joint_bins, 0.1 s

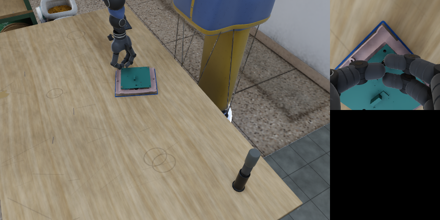R joints 105 13 -120 120 -60 -1 -7, 565 37 827, 0 0 -100, -94 -35 0, 0, tips 0 -11 159, 15 8 161, -15 7 160. Torso joints 673. Base. Camera 895 1080 1696, -32 -58 -75, -88 48 1

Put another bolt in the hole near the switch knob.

128 128 128 128 128 128 128 0 128 128 128 128 128 128 128 128 128 128 128 128 128
